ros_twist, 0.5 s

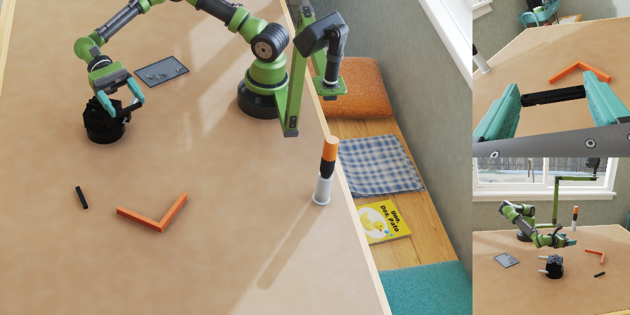R 410 192 179, -45 86 -23, 89 45 -8, 74. Camera 364 1585 1354, -13 -70 -70, -99 14 4

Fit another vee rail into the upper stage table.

twist: {linear: {x: 0.089, y: -0.176, z: -0.037}, angular: {x: 0.20, y: -0.09, z: -1.22}}
gripper: {position: 0.065}
